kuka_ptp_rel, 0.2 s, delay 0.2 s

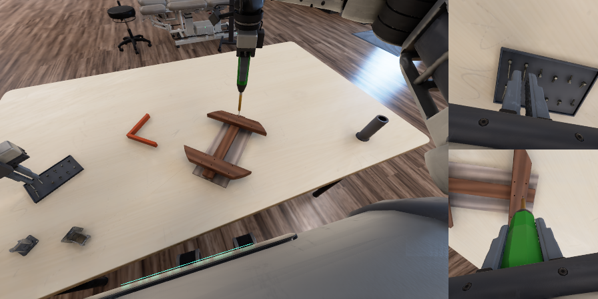R joints 101 29 -101 66 -79 89 -35, 559 -198 228, 0 0 -100, 95 -32 0, 33. L joints 87 58 -121 56 -71 62 32, 475 515 35, 0 0 -100, 62 -78 0, 8. Torso joints 397. Base. Head -15 55. Camera 110 -19 499, 55 -15 -82, -26 -97 0

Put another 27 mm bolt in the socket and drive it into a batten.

R: PTP_REL {A1 -0.01, A2 0.06, A3 -0.01, A4 0.14, A5 -0.01, A6 -0.03, A7 0.08}
R: GRIP(0.4)
L: PTP_REL {A1 -0.04, A2 -0.06, A3 -0.02, A4 -0.07, A5 0.04, A6 -0.03, A7 -0.01}
L: GRIP(8.8)
